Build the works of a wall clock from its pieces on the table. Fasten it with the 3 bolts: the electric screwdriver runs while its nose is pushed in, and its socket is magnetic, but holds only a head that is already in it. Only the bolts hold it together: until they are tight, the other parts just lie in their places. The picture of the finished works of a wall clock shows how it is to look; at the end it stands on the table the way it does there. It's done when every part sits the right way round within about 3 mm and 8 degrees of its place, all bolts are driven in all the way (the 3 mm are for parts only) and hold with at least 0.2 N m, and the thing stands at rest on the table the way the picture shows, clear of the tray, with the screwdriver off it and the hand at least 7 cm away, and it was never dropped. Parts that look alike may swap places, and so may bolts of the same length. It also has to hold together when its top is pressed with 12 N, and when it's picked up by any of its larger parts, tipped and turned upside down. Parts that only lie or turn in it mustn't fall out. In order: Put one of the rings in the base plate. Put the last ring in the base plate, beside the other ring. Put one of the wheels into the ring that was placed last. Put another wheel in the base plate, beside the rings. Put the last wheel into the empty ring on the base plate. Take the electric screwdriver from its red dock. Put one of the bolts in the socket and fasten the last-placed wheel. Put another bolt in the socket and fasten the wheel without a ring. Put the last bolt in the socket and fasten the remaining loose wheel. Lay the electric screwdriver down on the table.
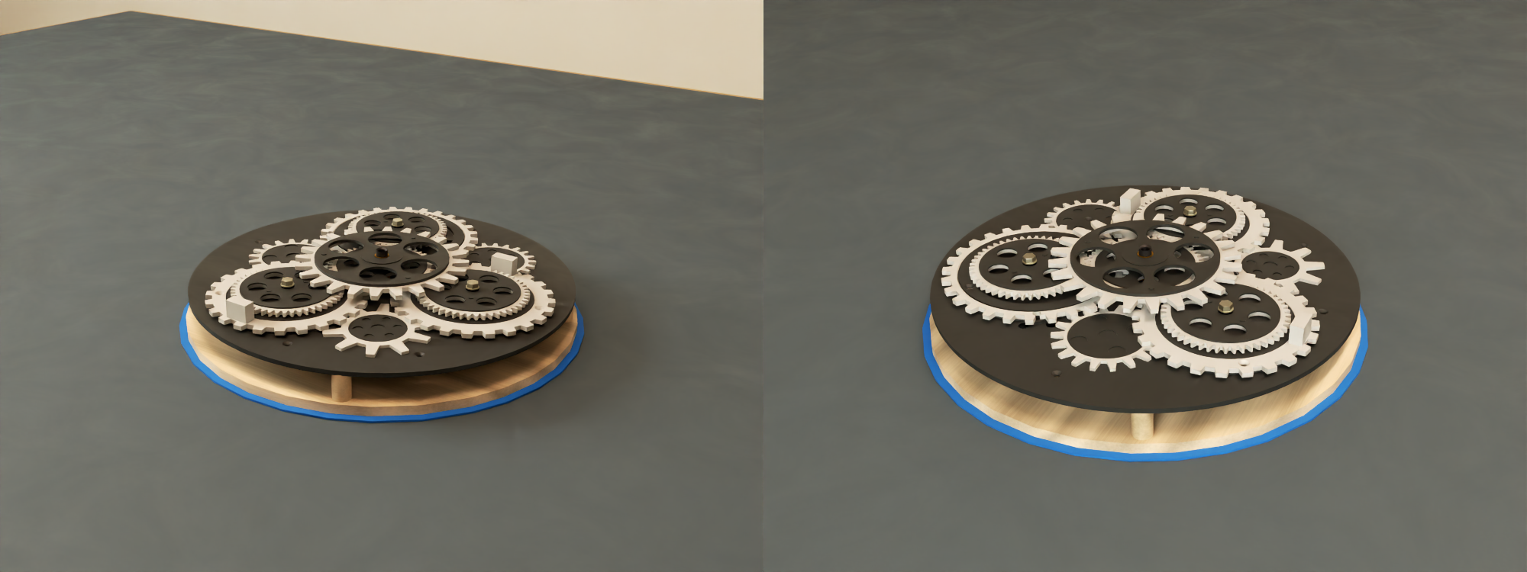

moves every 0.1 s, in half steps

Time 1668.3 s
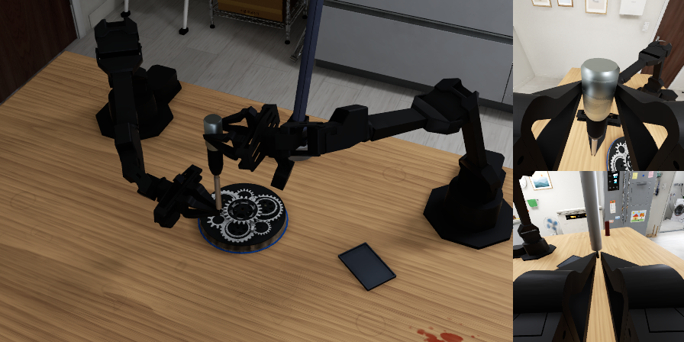C543 R480758495585507448448497414005 L483704495407513536536499593035

hold
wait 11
L512462508
hold
hold
hold
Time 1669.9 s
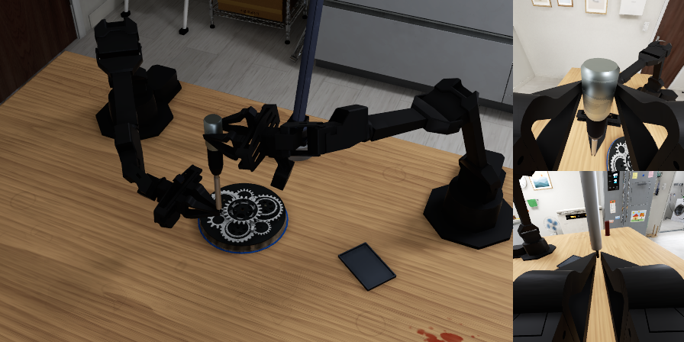C543 R480759495585507448448498414005 L483704495407513536536499593035

hold
hold
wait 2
R500486500498500497512
R500490500499498498500
R500494500500498500526
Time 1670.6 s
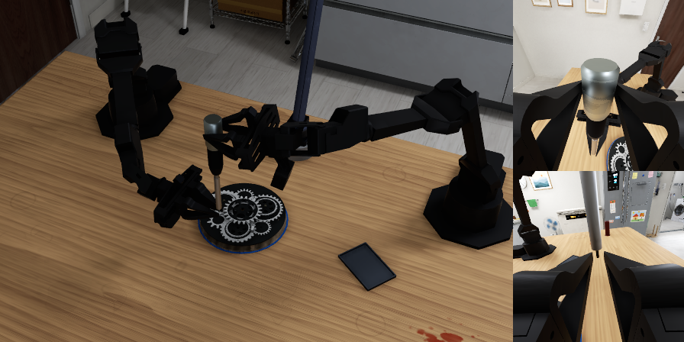C543 R480759495585507448448498414017 L483704495407513536536499593035

R500500500
R502504496499500498518
R507506489495502497500
R515506483493502498500
R523504481490502497500
